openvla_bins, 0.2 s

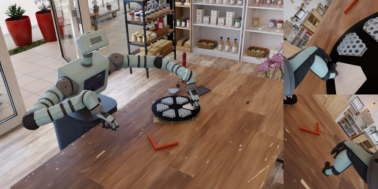R -159 182 1482, 7 87 48, 89 16 -42, 18, tips 14 18 91, 14 60 92, 5 36 62. L 327 82 1817, 6 87 50, -35 -45 82, 8, tips 15 -25 90, 15 -54 92, 5 -37 62. Base. Camera 1007, -7 -87 -48

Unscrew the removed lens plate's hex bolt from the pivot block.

128 128 128 128 128 128 57 128 128 128 128 128 128 128 128 128 128 128 128 128 128 128 9 129 125 128 129 132 128 128 128 128 128 128 128
